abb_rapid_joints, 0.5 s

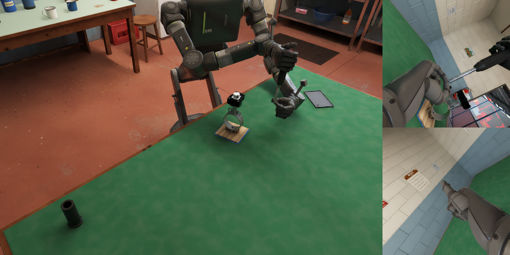R joints 71 -1 -64 83 -28 -70 155, 652 118 366, 77 64 2, 63 -77 13, 0, tips 66 95 80, 22 38 68, 5 35 63, -11 34 63, -29 46 73. L joints 38 15 -24 59 140 -49 -10, 608 57 151, -9 -94 33, -100 9 -3, 0, tips 18 -41 106, 19 -54 108, 6 -44 68, -10 -42 61, -21 -40 55. Torso joints 247. Base. Camera 1429 -578 835, -73 24 -64, 31 95 0
T_ROB_R: MoveAbsJ [70.7,-1.4,-64.3,82.6,-27.5,-70.2,155.0], vmax, fine, tool0;
T_ROB_R: g_MoveTo 0.0;
T_ROB_R: Set_thumb [66.1,94.9,79.7];
T_ROB_R: Set_index [21.8,38.5,67.6];
T_ROB_R: Set_middle [4.8,34.9,63.3];
T_ROB_R: Set_ring [-11.2,34.0,63.2];
T_ROB_R: Set_little [-28.9,45.9,72.8];
T_ROB_L: MoveAbsJ [38.2,14.6,-24.2,58.6,140.3,-48.7,-10.0], vmax, fine, tool0;
T_ROB_L: g_MoveTo 0.0;
T_ROB_L: Set_thumb [17.6,-40.9,106.4];
T_ROB_L: Set_index [18.8,-53.7,107.9];
T_ROB_L: Set_middle [6.0,-44.0,68.2];
T_ROB_L: Set_ring [-9.6,-41.7,60.8];
T_ROB_L: Set_little [-21.4,-40.4,54.7];
Set_torso [247.4];
Set_base [0.0,0.0,0.0];

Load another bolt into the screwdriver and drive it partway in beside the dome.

T_ROB_R: MoveAbsJ [71.4,-1.7,-63.5,82.9,-26.5,-70.6,153.6], vmax, fine, tool0;
T_ROB_R: Set_thumb [64.0,95.5,79.9];
T_ROB_R: Set_index [21.9,40.7,64.0];
T_ROB_R: Set_middle [4.9,38.1,58.7];
T_ROB_R: Set_ring [-12.1,36.6,60.3];
T_ROB_R: Set_little [-28.9,46.0,71.8];
T_ROB_L: MoveAbsJ [38.2,14.6,-24.2,58.7,140.3,-48.7,-9.9], vmax, fine, tool0;
T_ROB_L: g_MoveTo 0.4;
T_ROB_L: Set_thumb [18.2,-42.5,105.8];
T_ROB_L: Set_index [18.9,-52.5,107.4];
T_ROB_L: Set_middle [5.9,-44.1,68.4];
T_ROB_L: Set_ring [-9.6,-41.7,60.9];
T_ROB_L: Set_little [-20.7,-40.2,53.8];
Set_base [0.1,-0.1,0.0];
